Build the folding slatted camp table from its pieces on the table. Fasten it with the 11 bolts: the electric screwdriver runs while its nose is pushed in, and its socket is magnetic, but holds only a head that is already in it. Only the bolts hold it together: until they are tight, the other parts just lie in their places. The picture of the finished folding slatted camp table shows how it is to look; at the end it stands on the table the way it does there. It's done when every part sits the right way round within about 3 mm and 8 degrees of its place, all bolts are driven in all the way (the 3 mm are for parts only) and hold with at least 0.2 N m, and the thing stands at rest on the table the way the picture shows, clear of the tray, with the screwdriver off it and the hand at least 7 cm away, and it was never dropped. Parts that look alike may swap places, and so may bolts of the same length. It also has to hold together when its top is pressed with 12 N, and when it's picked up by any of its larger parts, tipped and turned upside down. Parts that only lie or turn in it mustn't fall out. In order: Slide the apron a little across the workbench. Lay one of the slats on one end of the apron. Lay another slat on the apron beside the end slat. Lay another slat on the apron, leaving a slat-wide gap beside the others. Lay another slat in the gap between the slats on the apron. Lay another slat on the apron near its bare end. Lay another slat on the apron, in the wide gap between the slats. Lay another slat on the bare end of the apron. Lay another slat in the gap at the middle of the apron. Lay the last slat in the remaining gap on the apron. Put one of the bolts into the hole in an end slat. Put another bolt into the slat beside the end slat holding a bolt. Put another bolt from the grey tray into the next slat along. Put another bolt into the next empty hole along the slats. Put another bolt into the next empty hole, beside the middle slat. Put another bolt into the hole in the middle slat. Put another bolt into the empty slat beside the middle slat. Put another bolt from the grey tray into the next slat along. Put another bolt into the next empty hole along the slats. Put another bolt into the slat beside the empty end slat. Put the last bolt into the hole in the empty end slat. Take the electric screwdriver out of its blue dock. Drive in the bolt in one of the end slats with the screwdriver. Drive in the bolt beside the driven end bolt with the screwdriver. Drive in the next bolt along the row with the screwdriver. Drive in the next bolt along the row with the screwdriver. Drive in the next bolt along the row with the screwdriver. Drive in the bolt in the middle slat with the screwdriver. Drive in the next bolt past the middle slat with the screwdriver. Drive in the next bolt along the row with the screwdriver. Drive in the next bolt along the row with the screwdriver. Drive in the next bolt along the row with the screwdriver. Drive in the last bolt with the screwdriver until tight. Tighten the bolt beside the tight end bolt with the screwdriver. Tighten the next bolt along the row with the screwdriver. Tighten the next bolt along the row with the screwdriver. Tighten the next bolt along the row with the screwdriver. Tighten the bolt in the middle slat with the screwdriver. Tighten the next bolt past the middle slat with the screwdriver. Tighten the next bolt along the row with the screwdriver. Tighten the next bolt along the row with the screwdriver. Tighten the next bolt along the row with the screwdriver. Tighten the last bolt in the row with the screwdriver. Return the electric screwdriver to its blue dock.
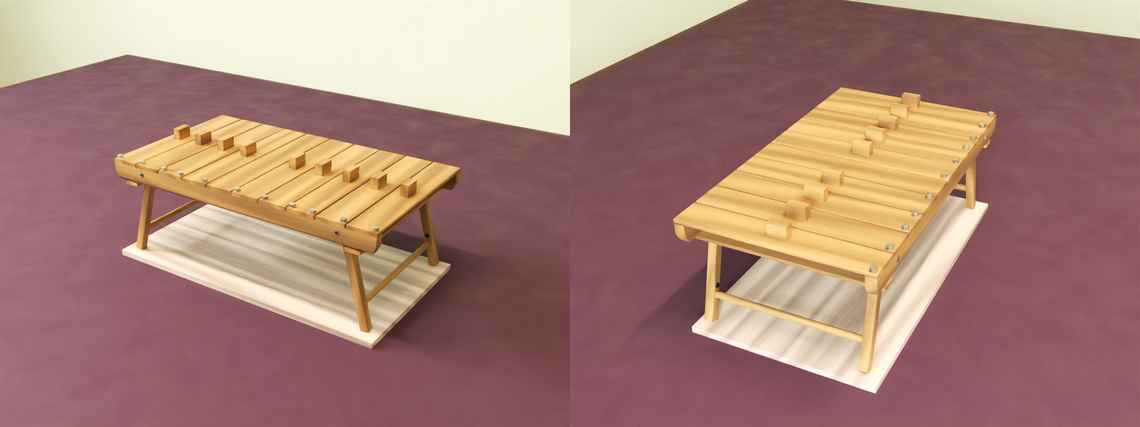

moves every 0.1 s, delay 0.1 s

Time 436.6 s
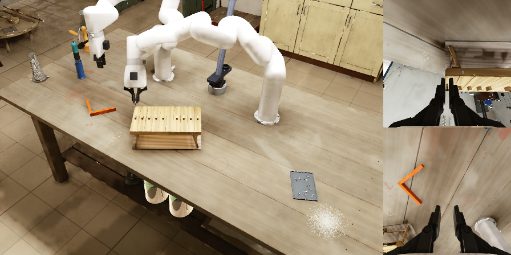C541 R386735652500600500519500598025e474642704 L436748589500583445600500500006e539669609

hold
hold
hold
hold
hold
hold
L500500500
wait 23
L500501500
L500502501
L501503501
